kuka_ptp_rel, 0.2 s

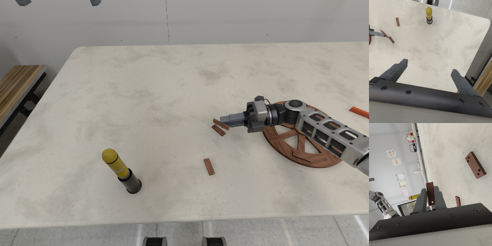R joints 33 43 -51 74 136 -67 -15, 446 -130 112, 0 97 -24, 7 -24 -97, 19. L joints 126 40 -99 86 -63 106 -133, 444 209 456, 0 0 -100, 0 100 0, 110. Torso joints 443. Base. Head 0 53. Camera 114 0 548, 60 0 -80, 0 -100 0

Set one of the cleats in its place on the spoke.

R: PTP_REL {A1 3.51, A2 6.37, A3 -2.76, A4 6.89, A5 -8.12, A6 6.49, A7 9.88}
R: GRIP(9.3)
